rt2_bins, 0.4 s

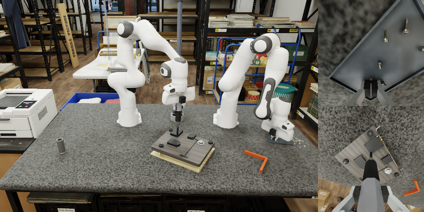R 339 -13 269, 1 1 -100, -42 91 0, 32. L 272 625 15, 0 0 -100, 83 56 0, 2. Camera 1585 -92 879, -90 -3 -44, -3 100 0

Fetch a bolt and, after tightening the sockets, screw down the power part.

0 128 128 125 128 128 128 184 128 128 128 128 128 128 246
